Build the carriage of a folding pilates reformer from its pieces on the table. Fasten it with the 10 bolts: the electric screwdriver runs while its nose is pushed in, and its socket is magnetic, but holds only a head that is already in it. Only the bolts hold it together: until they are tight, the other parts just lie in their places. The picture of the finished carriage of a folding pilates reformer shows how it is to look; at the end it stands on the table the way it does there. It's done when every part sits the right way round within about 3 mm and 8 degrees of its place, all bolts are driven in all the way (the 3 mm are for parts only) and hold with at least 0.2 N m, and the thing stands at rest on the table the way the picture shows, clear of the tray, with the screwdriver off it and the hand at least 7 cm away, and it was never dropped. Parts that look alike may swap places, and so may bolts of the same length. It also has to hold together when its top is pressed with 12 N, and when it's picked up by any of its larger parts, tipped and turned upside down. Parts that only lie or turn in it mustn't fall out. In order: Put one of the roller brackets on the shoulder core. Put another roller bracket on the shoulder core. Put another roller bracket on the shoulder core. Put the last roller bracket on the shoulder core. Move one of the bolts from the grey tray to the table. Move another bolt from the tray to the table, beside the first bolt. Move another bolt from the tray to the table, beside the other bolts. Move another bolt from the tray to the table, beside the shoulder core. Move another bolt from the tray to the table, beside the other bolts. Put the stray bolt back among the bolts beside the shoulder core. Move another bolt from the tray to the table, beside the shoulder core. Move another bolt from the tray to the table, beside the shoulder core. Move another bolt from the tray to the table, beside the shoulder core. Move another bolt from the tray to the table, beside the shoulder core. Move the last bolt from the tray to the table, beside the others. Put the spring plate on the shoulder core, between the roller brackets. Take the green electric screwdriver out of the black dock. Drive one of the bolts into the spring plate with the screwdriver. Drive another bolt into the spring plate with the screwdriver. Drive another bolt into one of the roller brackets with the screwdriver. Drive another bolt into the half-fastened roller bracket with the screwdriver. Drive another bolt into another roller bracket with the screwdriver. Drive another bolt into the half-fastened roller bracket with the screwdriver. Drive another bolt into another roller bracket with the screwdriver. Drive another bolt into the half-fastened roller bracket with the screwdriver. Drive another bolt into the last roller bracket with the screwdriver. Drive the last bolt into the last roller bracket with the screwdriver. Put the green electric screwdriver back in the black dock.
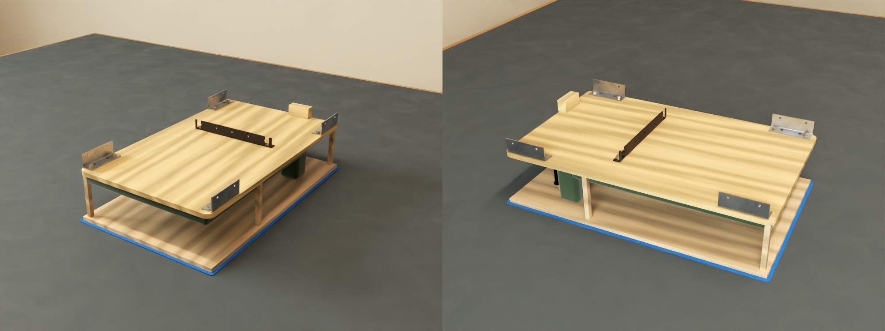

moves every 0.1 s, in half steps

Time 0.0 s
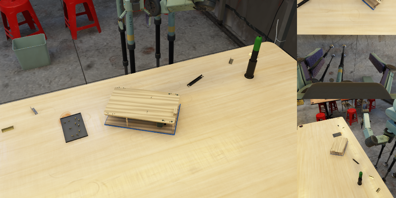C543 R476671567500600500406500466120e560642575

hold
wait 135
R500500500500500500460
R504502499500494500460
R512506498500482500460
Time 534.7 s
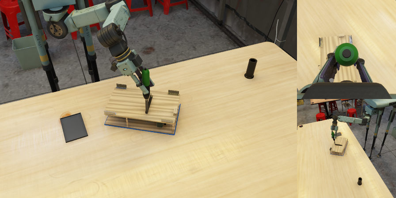C543 R490682468550585484470500405030e457647566

hold
hold
hold
R502508500
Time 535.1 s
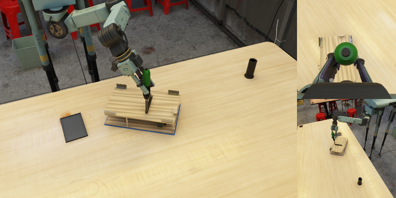C543 R490683468549586484471499404030e458647567

R498508498
hold
R498508502
hold
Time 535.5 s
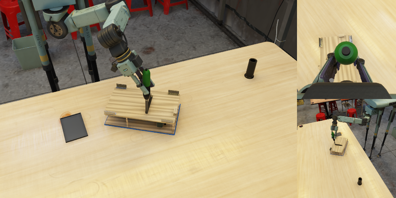C543 R490683468550585484470500405030e457647566

hold
hold
hold
R500510502
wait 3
R500510502
hold
R500512502
hold
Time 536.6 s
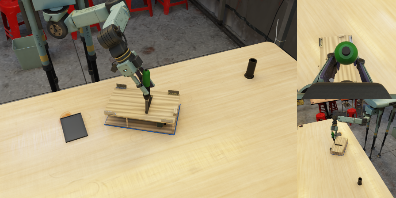C543 R490683468550585484470500405030e457647566

R500512502
hold
hold
hold
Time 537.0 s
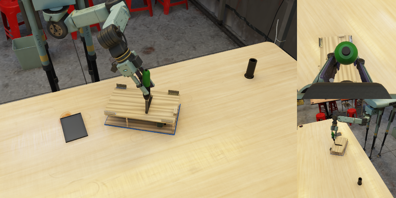C543 R490683468551585484470500405030e457647566

hold
hold
hold
R500512502
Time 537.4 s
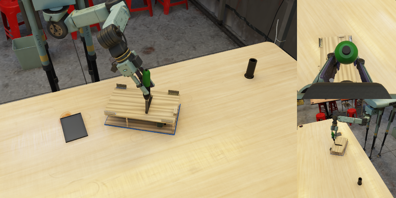C543 R490683468551585484470500405030e457647566

hold
hold
hold
hold
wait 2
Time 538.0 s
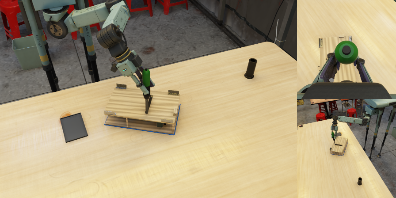C543 R490683468551584483470499405030e458647567

hold
hold
hold
hold
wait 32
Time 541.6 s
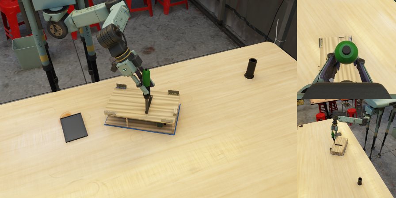C543 R490683468551584483470499405030e457647567

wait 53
R500512500
R500510500
R500508500
R498504500
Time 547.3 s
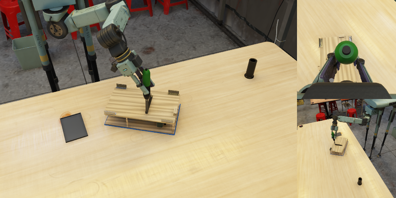C543 R490683468551584484470500405030e457647567

R498502500
R498502500
R498502502
R498502502
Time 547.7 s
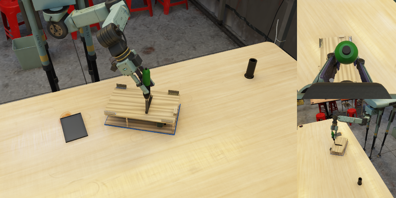C543 R490682468551584484470500405030e457646567

hold
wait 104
R498504500
R498504500502500502500
R498502500502500500500
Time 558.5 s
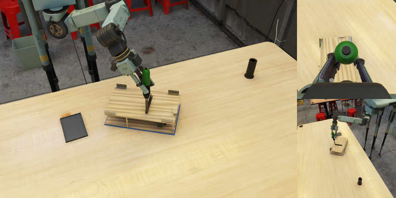C543 R490682468552584484470500405030e457646567

hold
R498502502500500500500
R498502502500492500500
R498502500502482500500
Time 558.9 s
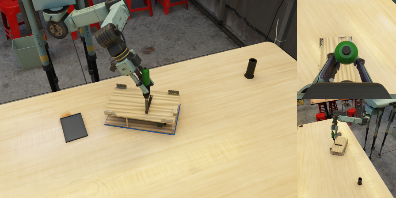C543 R489682468553584485474499404030e457646567

R500502498502474502500
R500502498502474502500
R500502500500474500500
R500502502500474500500
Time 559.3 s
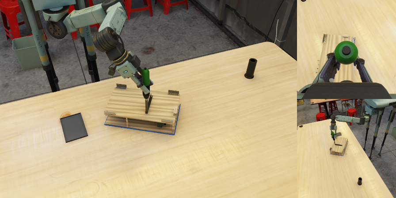C543 R489682468554584494490500401030e454645560

R500502500500472500500
R500502500500474502500
R500502500500482500500
hold
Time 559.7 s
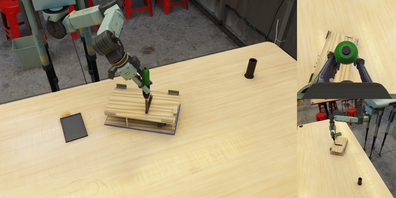C543 R489682468554584504508500400030e452645555

hold
hold
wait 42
R500502500502494500500
R500502500502484500500
